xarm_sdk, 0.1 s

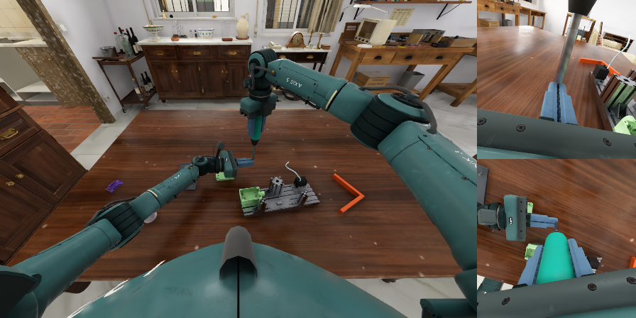R 578 -62 230, 0 1 -100, 60 -80 0, 36. L 575 -52 73, 26 -95 -16, -97 -26 -1, 2. Base. Head 0 45. Camera 111 0 556, 71 0 -71, 0 -100 0
right.set_servo_cartesian([577.7, -61.8, 229.8, -179.8, -0.3, 36.6])
right.set_gripper_position(278)
left.set_servo_cartesian([575.0, -51.8, 73.1, -178.1, -81.0, -76.7])
left.set_gripper_position(14)
base.move(0.0, 0.0, 0.0)
head.move(0.0, 45.1)

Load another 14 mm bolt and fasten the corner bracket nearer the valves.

right.set_servo_cartesian([577.7, -61.8, 229.8, -179.8, -0.3, 40.5])
right.set_gripper_position(3)
left.set_servo_cartesian([574.8, -51.7, 74.3, -177.9, -81.2, -77.0])
left.set_gripper_position(0)
